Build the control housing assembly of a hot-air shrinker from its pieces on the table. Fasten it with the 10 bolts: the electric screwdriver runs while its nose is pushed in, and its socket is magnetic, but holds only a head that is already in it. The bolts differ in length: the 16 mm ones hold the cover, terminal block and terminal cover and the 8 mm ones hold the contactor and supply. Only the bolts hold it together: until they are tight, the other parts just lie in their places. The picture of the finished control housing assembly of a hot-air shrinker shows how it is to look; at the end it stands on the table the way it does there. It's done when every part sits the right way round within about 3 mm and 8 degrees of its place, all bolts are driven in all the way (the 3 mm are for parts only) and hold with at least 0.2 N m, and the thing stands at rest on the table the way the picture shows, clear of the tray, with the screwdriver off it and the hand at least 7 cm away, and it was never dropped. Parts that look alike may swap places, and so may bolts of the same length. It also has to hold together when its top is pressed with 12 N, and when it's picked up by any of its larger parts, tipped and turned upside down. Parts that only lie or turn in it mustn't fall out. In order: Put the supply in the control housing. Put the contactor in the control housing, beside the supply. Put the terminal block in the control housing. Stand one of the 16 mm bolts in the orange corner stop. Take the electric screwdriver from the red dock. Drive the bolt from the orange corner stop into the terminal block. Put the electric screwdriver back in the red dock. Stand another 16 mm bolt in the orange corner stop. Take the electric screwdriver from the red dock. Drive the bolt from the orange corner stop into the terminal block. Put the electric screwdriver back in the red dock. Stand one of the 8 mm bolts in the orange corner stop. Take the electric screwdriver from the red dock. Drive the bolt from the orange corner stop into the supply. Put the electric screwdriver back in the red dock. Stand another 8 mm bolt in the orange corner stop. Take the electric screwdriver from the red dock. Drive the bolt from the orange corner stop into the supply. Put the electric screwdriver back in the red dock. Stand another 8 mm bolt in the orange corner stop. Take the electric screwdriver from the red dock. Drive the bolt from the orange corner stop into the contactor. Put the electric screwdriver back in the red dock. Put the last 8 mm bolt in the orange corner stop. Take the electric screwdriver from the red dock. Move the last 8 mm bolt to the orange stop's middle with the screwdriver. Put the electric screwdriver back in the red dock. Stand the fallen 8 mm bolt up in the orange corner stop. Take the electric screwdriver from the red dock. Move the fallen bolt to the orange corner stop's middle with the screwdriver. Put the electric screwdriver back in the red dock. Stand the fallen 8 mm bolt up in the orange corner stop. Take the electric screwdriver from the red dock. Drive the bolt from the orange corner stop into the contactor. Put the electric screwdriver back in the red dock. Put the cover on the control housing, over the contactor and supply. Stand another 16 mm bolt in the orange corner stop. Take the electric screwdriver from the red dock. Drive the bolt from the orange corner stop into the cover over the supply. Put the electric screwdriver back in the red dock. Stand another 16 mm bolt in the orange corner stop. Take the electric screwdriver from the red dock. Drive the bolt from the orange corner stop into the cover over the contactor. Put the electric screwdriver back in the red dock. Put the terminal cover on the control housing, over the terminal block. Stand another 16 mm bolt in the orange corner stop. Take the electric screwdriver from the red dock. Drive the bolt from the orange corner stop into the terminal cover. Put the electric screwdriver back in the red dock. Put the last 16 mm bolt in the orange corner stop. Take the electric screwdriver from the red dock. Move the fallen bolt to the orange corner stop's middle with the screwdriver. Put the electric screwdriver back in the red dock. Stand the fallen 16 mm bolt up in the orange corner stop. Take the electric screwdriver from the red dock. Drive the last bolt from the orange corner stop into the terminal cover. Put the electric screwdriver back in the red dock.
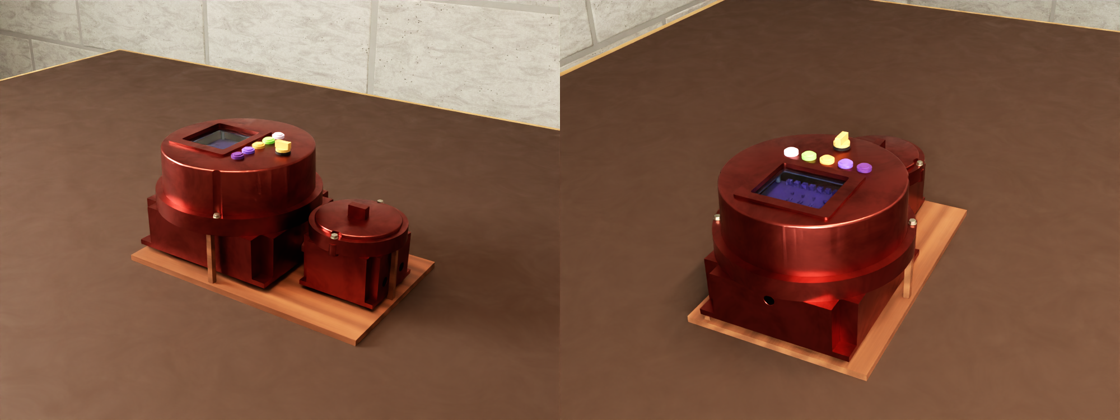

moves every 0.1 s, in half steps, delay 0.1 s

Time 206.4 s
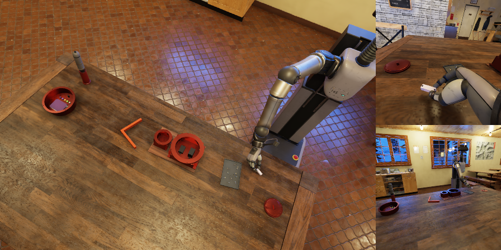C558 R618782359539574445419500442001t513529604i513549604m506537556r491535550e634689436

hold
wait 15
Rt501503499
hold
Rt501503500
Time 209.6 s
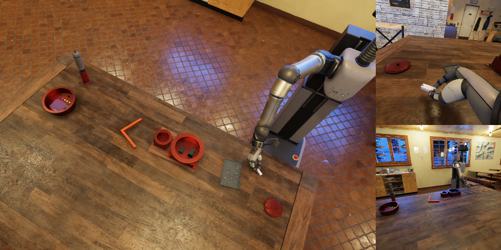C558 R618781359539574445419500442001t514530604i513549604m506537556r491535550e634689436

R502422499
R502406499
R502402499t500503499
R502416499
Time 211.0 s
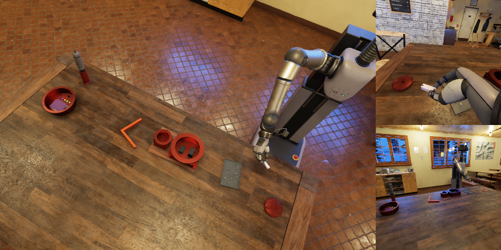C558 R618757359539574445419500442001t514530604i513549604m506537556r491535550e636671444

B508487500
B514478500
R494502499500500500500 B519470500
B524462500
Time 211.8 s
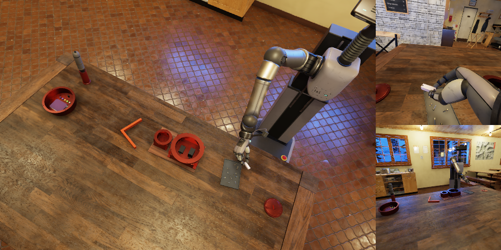C558 R591756357539574445419500442001t514530604i513550604m506537556r491535550e608670442

R500500500 B536442501
B536442501
B535444500
B533447500
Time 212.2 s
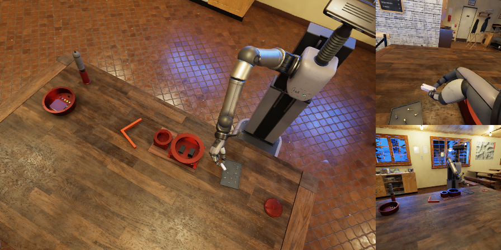C558 R561756355539574445419500442001t514530604i513550604m506537556r491535550e579670440

B531451500
B528456500
B524462500
B519469500
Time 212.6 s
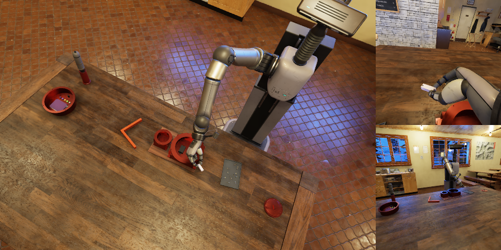C558 R535757353539574445419500442001t514530604i513550604m506537556r491535550e553670438

B514477500
B509486500
hold
hold
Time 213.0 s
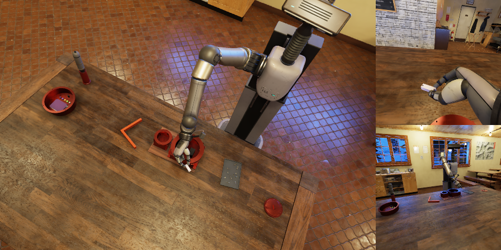C558 R523757352539574445419500442001t514530604i513550604m506537556r491535550e541670437

hold
hold
Rt499503499
hold
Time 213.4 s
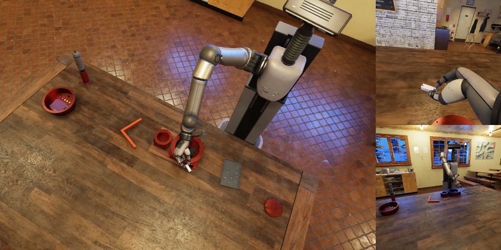C558 R524756352539574445419500442001t514530604i513550604m506537556r491535550e541670437

hold
Rt501504499
hold
hold
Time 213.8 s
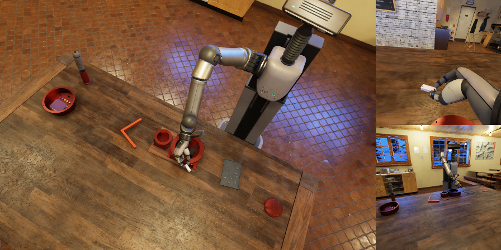C558 R523756352539574445419500442001t513530604i513550604m506537556r491535550e541670438

hold
hold
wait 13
R501498502500502500500
R498498508503506501500
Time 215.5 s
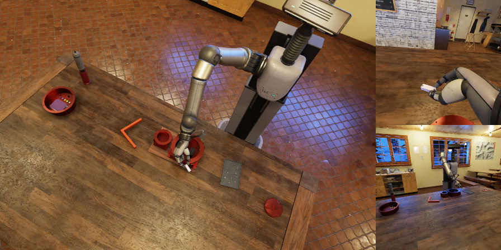C558 R523756352539574445419500442001t513530604i513550604m506537556r491535550e541670438

R493496516508510502500
R489496523513518502500
R482494532518524503500
R476496541523530502500
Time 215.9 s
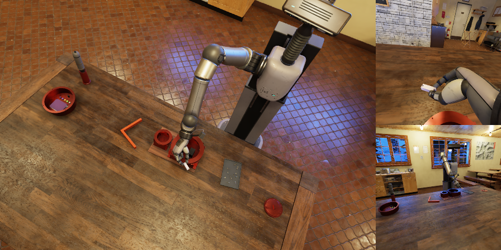C558 R521756355535577447414503448001t513530604i513550604m506537556r491535550e544667436

R472494546525534503500
R471496548525536503500
R472496550525536503500
R473494547524536504500
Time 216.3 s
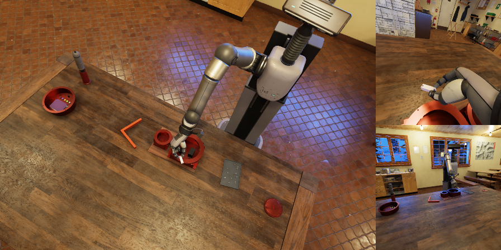C558 R516756364523585453406508468001t513530604i513550604m506537556r491535550e554660429

R473494547524536504500
R473494547525536503500
R473496547525536503500
R473496547525536503500
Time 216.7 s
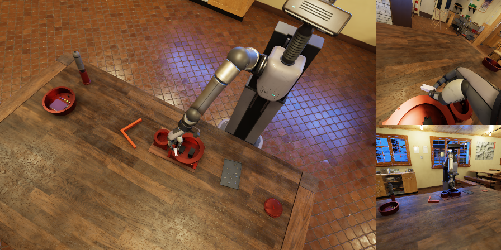C558 R511756372514591461401510488001t513530604i513550604m506537556r491535550e566657422

R472496546525536503500
R472496546525536503500
R472498546525536503500
R470498547525534503500
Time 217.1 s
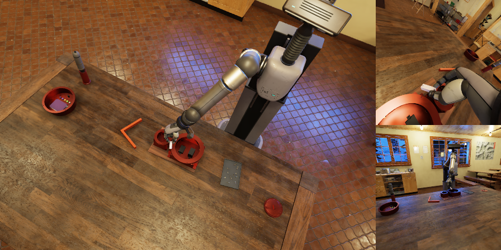C558 R505756382505597475401509515001t513530604i513550604m506537556r491535550e574659415

R468498548525534503500
R470496547525534503500
R473500540524532504500
R478508533519528505500
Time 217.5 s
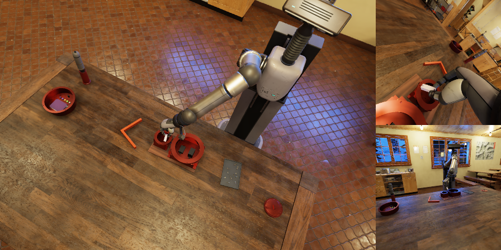C558 R499756391500599490407504536001t513530604i513550604m506537556r491535550e577665410

R484518524514520503500
R492526514
R497526507
R501516502
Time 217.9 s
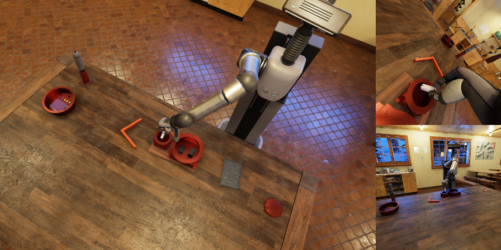C558 R496759395498600498412499547001t513530604i513550604m506537556r491535550e576672407

hold
hold
hold
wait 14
Ri500497500
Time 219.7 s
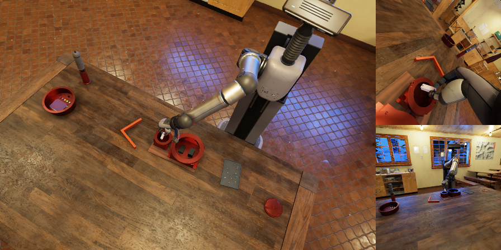C558 R496761395498600498412499547001t513530604i513550604m506537556r491535550e576673406

hold
hold
Rt500504499i501495499
Rt500505499
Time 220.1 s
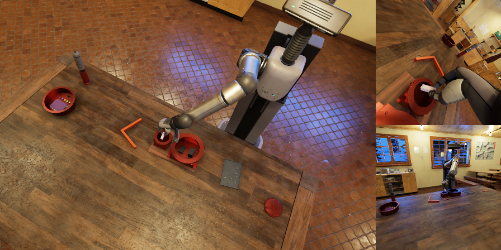C558 R496761395498600498412499547001t513530604i513550605m506537556r491535550e576673406

hold
Ri501495498
Ri501494498
hold
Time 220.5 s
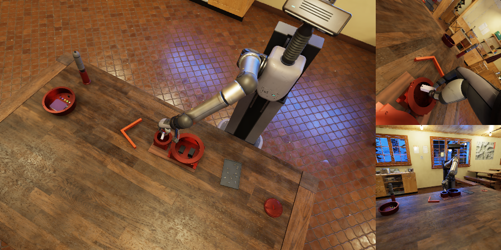C558 R496761395498600498412499547000t513530604i514550605m506537556r491535550e576673406

hold
Ri500495499
hold
hold
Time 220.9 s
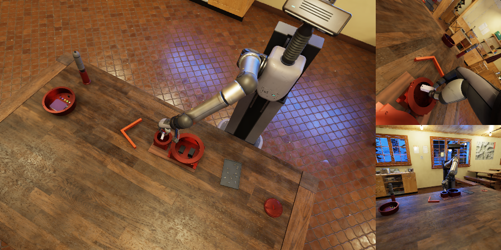C558 R496761395498600498412499547000t513530604i514549605m506537556r491535550e576673406

Rt501505498
hold
hold
hold
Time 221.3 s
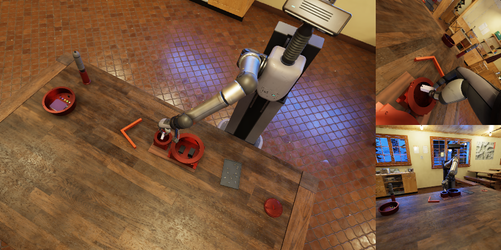C558 R496761395498600498412499547000t513530604i513550606m506537556r491535550e576673406

hold
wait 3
Ri501494498
hold
hold
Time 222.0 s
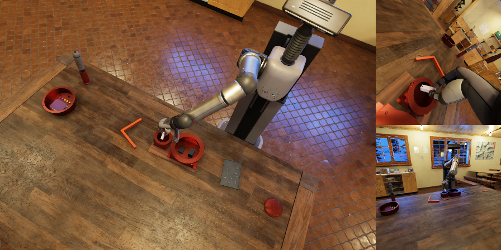C558 R496761395498600498412499547000t514530604i513549605m506537556r491535550e576673406

Rt500505499
hold
hold
hold
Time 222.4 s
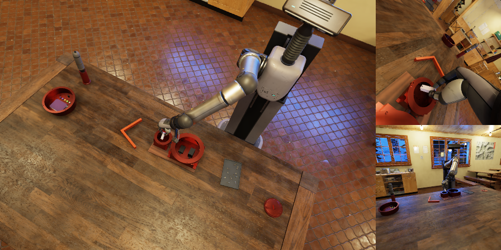C558 R496761395498600498412499547001t513530604i513549605m506537556r491535550e576673406

R501504506498500504500
R498514513494498506500
R498524513494498506500
R500532507
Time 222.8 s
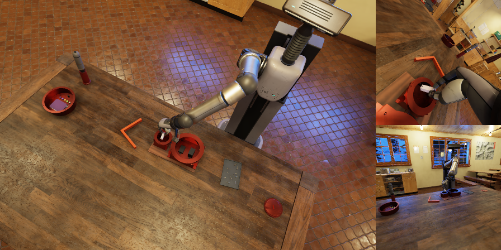C558 R496762396496600497411498546001t513530604i513549605m506537556r491535550e576674406

R502536503
R503540498
R503542498
R504544500
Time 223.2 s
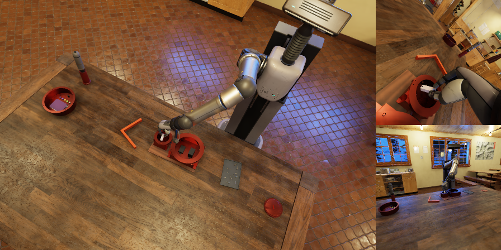C558 R496768396495600495411498546001t513530604i513549605m506537556r491535550e576678404

R503538501
R501532502
R501522502
hold
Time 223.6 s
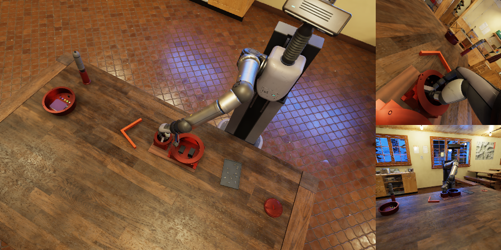C558 R496776396495600495411498546001t513530604i513549605m506537556r491535550e574684403

hold
hold
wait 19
R503500501
hold
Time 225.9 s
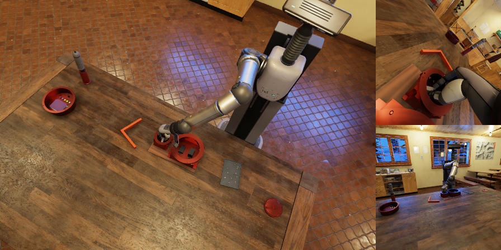C558 R496778396495600495411498546001t513530604i513549605m506537556r491535550e574685403

R502502499
R502504499
hold
hold
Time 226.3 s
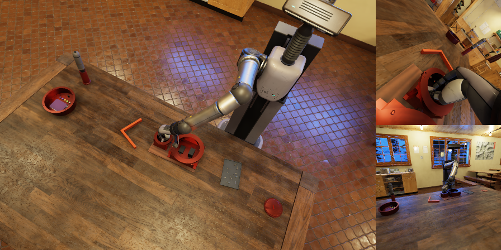C558 R496778396495600495411498546001t513530604i513549605m506537556r491535550e574686403

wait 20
Rt501505499
Rt501504499i501495499
Rt500502499i500498499
Rt500499500i500501500
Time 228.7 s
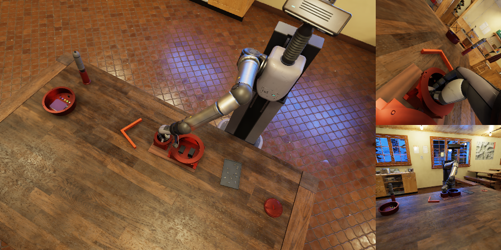C558 R496779396495600495411498546001t514529605i513549605m506537556r491535550e574686403

Rt500498500i500502500
Rt499500500i500501500
Rt500499500i500501500
Rt500498500i499502500
